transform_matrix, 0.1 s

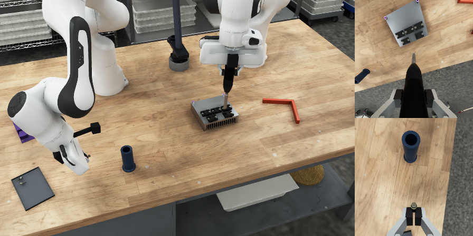R 576 -499 127, 0 43 -90, 98 16 8, 3. L 494 15 289, 8 -2 -100, 34 94 0, 34. Camera 1307 -427 917, -70 22 -68, 30 95 0
right matrix: -0.178 0.984 0.001 0.576 0.889 0.160 0.429 -0.499 0.422 0.077 -0.903 0.127; gripper: 0.003
left matrix: -0.937 0.341 0.076 0.494 0.340 0.940 -0.024 0.015 -0.079 0.003 -0.997 0.289; gripper: 0.034

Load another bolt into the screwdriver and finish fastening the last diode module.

right matrix: -0.156 0.988 -0.004 0.570 0.833 0.133 0.537 -0.448 0.531 0.080 -0.843 0.137; gripper: 0.005
left matrix: -0.937 0.340 0.084 0.514 0.339 0.940 -0.026 -0.012 -0.088 0.004 -0.996 0.306; gripper: 0.000
